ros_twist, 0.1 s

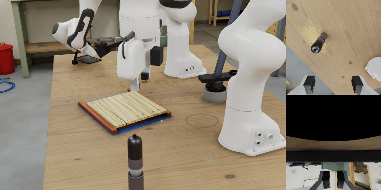R 491 -702 33, -65 -36 -67, 49 -87 0, 11. L 438 542 330, 0 0 -100, -50 -86 0, 60. Camera 587 1299 625, -18 -90 -40, -98 21 -2

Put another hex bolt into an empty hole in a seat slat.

right_twist: {linear: {x: 0.004, y: -0.010, z: -0.010}, angular: {x: 0.00, y: 0.00, z: -0.09}}
right_gripper: {position: 0.011}
left_twist: {linear: {x: 0.001, y: -0.001, z: 0.000}, angular: {x: 0.00, y: 0.00, z: 0.00}}
left_gripper: {position: 0.060}
